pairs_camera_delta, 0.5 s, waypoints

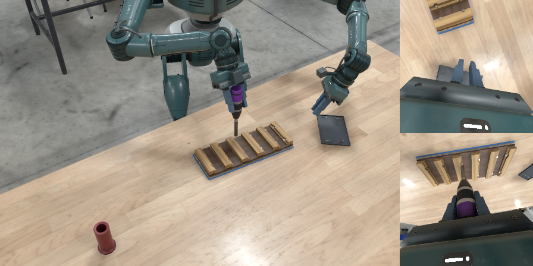R 115 -83 1199, 26 91 32, 84 -37 39, 36. L 395 -79 1331, -43 69 58, 5 -62 78, 14. Base. Camera 949, 1 -72 -70

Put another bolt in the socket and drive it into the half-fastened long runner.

R: position x=+0 y=-1 z=+0 grip=-36 | L: position x=+103 y=+6 z=+26 rotation rx=+1.9 ry=+21.4 rz=-14.8 | base forward=+0 left=+0 turn_left=+0.0
